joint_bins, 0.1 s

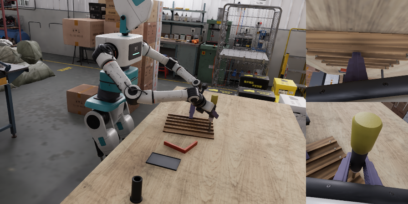R joints 54 24 -43 62 -97 56 -46, 680 -81 128, 41 68 -60, 85 -52 0, 30. L joints 59 35 -80 71 117 -49 120, 532 53 27, 6 -75 -66, 96 23 -17, 0. Torso joints 355. Base. Camera 757 -1478 678, -29 89 -35, 94 33 7

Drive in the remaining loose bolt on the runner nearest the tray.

128 128 128 128 128 128 128 0 128 128 128 128 128 128 128 0 128 128 128 128
